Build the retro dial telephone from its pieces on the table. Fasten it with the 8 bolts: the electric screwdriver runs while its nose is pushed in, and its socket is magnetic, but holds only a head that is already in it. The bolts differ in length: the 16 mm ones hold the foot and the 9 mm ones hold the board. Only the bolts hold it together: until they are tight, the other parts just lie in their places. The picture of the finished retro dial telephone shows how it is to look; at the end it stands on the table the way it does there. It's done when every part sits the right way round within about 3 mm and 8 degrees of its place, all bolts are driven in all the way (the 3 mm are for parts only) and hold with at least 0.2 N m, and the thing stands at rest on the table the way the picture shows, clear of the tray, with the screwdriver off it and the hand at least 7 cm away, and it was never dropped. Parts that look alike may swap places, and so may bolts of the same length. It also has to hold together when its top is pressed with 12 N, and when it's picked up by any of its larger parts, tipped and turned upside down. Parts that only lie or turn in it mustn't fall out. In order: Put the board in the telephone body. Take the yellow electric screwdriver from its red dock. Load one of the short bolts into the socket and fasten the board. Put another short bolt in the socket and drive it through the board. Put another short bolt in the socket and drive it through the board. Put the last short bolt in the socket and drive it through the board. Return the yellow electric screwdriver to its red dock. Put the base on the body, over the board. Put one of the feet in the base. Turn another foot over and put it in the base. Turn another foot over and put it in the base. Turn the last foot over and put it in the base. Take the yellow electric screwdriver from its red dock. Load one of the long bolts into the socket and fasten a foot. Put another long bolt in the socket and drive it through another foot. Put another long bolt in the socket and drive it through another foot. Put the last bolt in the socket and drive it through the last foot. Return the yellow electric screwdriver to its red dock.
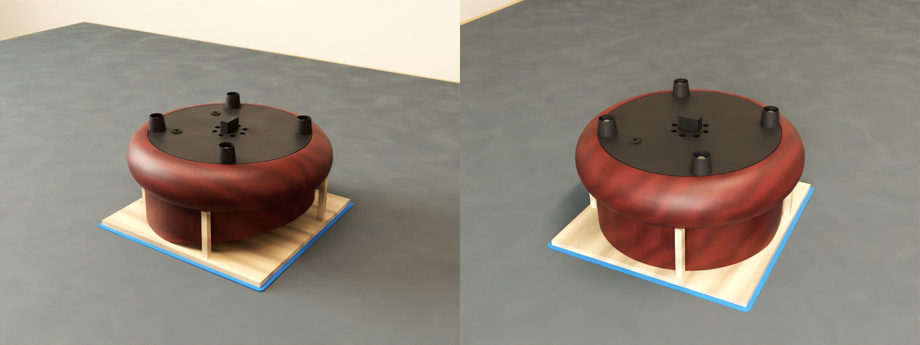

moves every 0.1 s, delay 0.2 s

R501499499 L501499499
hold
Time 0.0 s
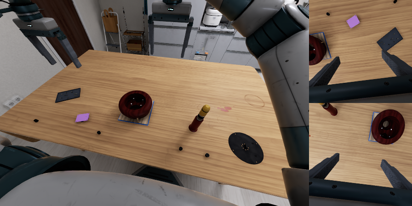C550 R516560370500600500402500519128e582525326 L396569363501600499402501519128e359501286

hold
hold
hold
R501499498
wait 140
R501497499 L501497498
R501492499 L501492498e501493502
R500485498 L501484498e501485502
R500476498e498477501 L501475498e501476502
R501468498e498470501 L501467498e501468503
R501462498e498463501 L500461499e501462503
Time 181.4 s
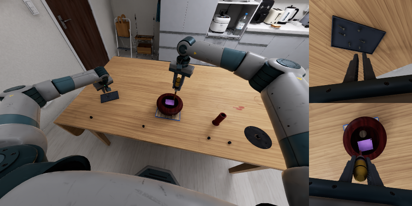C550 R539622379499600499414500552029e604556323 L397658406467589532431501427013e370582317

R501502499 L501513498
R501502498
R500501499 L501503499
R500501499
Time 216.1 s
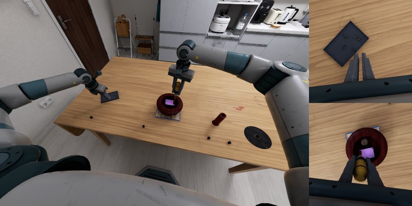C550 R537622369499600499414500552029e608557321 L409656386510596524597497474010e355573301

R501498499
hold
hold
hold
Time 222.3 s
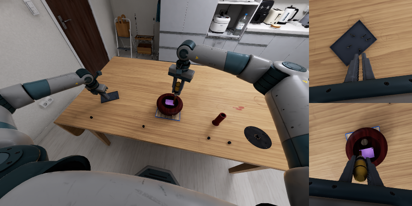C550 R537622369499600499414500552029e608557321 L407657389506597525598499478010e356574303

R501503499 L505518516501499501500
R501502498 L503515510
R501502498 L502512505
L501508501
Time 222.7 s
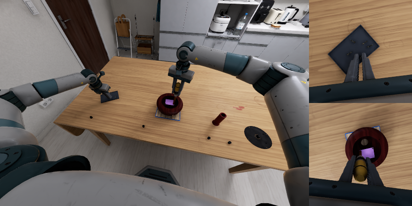C550 R537624369499600499414500552029e608558321 L409663395506597525598500479010e360577308

R501501499 L501504500
hold
R500500499
hold
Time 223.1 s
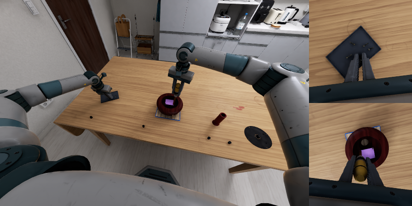C550 R537624369499600499414500552029e608558321 L409666396505597526598500480010e361578308

L500499499500500500490
hold
hold
hold
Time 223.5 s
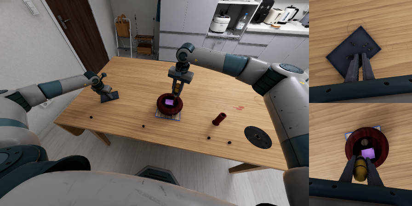C550 R537625369499600499414500552029e608558321 L409666396505597526598500480006e361578309

hold
hold
R501498498
hold
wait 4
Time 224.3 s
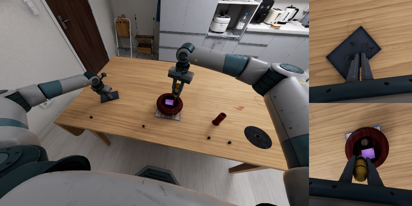C550 R537625369499600499414500552029e608558321 L409666396505597526598500480006e361578308

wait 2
L501499499
L501498499
L501495500
L500493503
L500490507
L500491512
L500495515
L500501513
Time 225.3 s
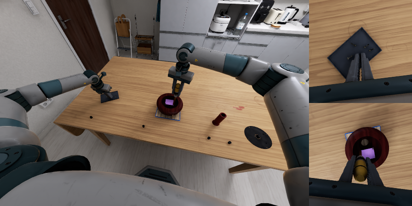C550 R537625369499600499414500552029e608558321 L409664398505597525598500480006e362578309

L500505509
L499506504
L500504501
L501502499
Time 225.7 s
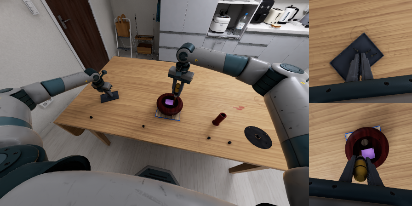C550 R537625369499600499414500552029e608558321 L408665402505597525598500480006e364579312

L501500499500500500514
L501500499500500500504
hold
hold
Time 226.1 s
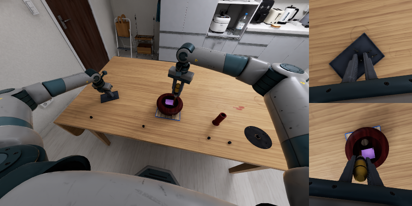C550 R537625369499600499414500552029e608558321 L408666402505597525598500480012e364580312

hold
hold
hold
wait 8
L501499498
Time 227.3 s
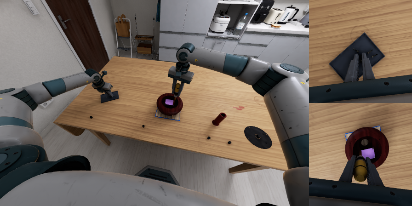C550 R537625369499600499414500552029e608558321 L408666402505597525598500480010e364580312

L501499497498500500500
L500499494494500501500
L499499489489500502500
L497499484484500503500
L497499483483500504500
L497500484484500504500
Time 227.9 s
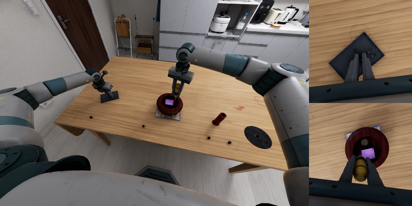C550 R537625369499600499414500552029e608558321 L408666400504598518598500480010e366580314

L499500489488500503500
L499500493
L500499496496500501500
hold
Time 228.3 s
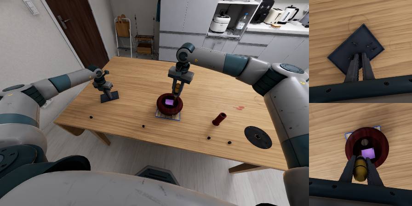C550 R537625369499600499414500552029e608558321 L407666396501600503598500479010e371580319

hold
L500499499500500500503
L501499499500500500503
L500499499500500500495
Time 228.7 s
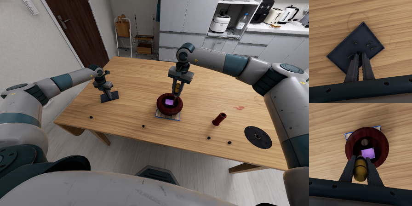C550 R537625369499600499414500552029e608558321 L407667395500600500598500479010e371580319

hold
hold
L501499500
L501499501
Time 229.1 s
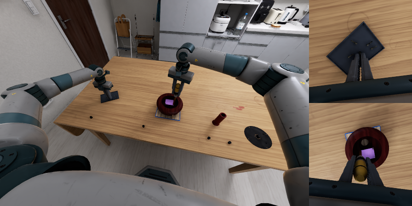C550 R537625369499600499414500552029e608558321 L407667395501600500598499479005e371580319

L502498502
L502499502
hold
hold
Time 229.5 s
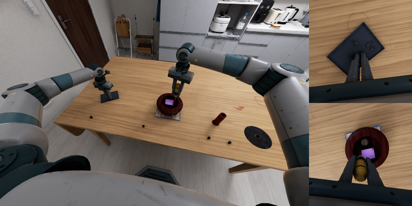C550 R537625369499600499414500552029e608558321 L407667396500600500598499480005e372580320

L501498500501500500495
hold
hold
hold
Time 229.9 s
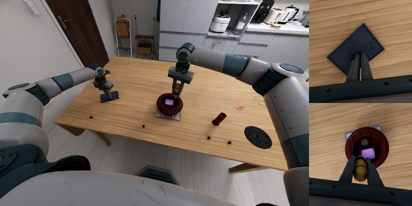C550 R537625369499600499414500552029e608558321 L407667396500600500598500480002e372580320

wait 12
R500500499
R500503499
R500505499
R501507498
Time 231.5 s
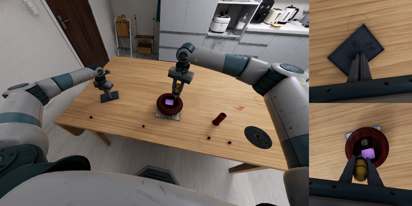C550 R537625369499600499414500552029e608558321 L407666396501600500598500480002e372580320

hold
R501505498
hold
hold
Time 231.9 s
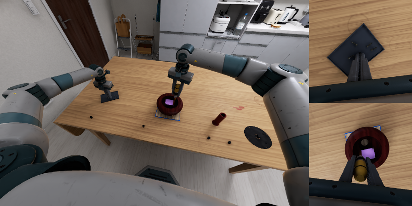C550 R537626369499600500414500552029e608559321 L407666397501600501598500480002e372580320

R500505499
hold
hold
hold
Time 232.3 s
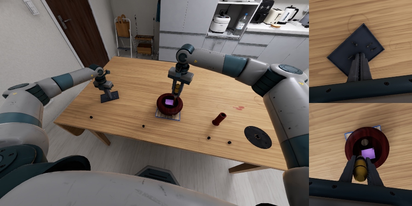C550 R537626369500600499414500552029e607559322 L407666397501600500598500480002e372580320

R501505498
hold
hold
hold
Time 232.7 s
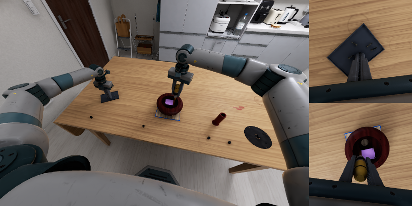C550 R537626369500600499414500552029e607559322 L407666397501600501598500480002e372580320

hold
hold
R500505498
hold
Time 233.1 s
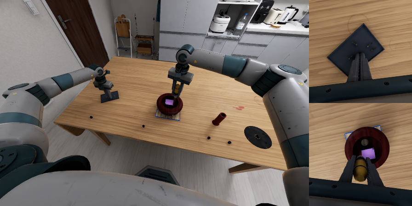C550 R537626369499600499414500552029e608559322 L407666397501600501598500480002e372580320

hold
hold
R501505499
hold
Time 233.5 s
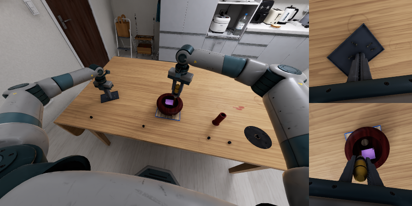C550 R537627369500600499414500552029e607559322 L407666397501600501598500480002e372580320

hold
hold
hold
R500505498
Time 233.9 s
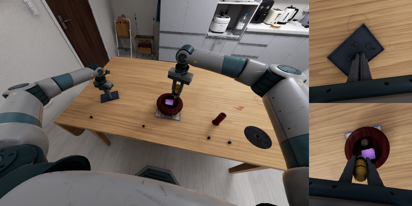C550 R537627369500600499414500552029e607560322 L407666397501600501598500480002e372580320

hold
hold
hold
hold
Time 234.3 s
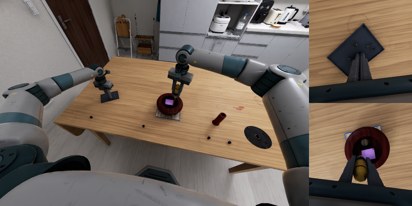C550 R537627369500600499414500551029e607560322 L407666397501600501598500480002e372580320

R501505498
hold
R501506498
hold
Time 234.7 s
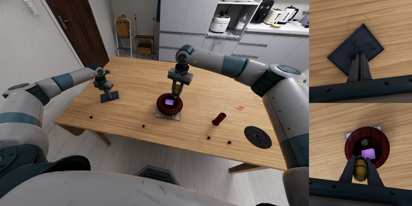C550 R537627369500600499414500552029e608560322 L407666397501600501598500480002e372580320

hold
hold
hold
hold
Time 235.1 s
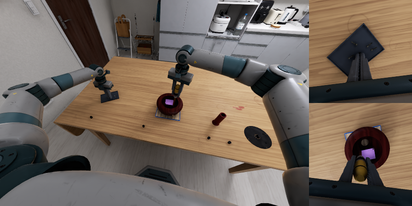C550 R537627369500600499414500552029e608560322 L407666397501600501598500480002e372580321

Re498512499
hold
hold
hold
hold
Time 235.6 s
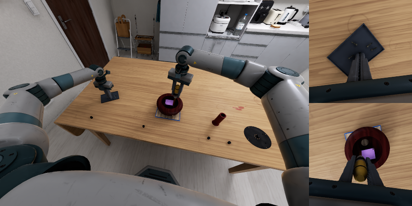C550 R537629369500600499414500552029e607563321 L407668397501600500598500480002e372581321

hold
hold
hold
hold
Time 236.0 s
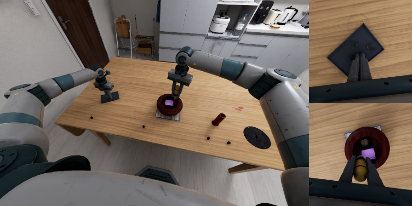C550 R537629369500600499414500552029e607563321 L407668397501600501598500480002e372581321

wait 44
R501505499
R501503499 L501496499
R501499499 L501492499
R501492498 L505485496499502498500
R500483498 L512479493499506495500
R500472498 L524477486499512490500
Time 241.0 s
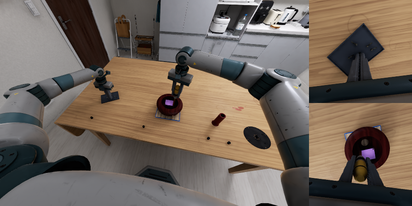C550 R537628369499600499414500552029e607563321 L407667397500600501598500480002e372580320

R498460497 L537477478499518484500
R491455494 L547479471499524479500
R481455490 L555480468500527475500
R467459485 L558481467502529473500
